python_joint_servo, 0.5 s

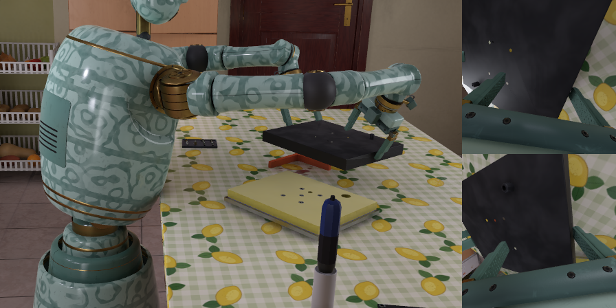R joints 120 53 -104 59 -89 109 -36, 615 -385 134, -4 45 -89, 9 -89 -46, 110. L joints 106 -7 -78 58 117 -87 95, 596 -163 135, 5 -46 -89, -9 88 -46, 110. Torso joints 165. Base. Camera -658 -1503 617, 57 76 -31, 81 -58 4
right.servo_j([2.088, 0.931, -1.823, 1.034, -1.561, 1.907, -0.626])
right.gripper.move(0.110)
left.servo_j([1.848, -0.119, -1.366, 1.016, 2.041, -1.523, 1.652])
left.gripper.move(0.110)
torso.move(0.165)
base.move(0.000, 0.000, 0.000)

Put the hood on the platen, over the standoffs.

right.servo_j([2.073, 0.927, -1.806, 1.038, -1.523, 1.911, -0.629])
right.gripper.move(0.108)
left.servo_j([1.832, -0.114, -1.352, 1.034, 2.020, -1.473, 1.641])
base.move(-0.036, -0.077, 0.031)
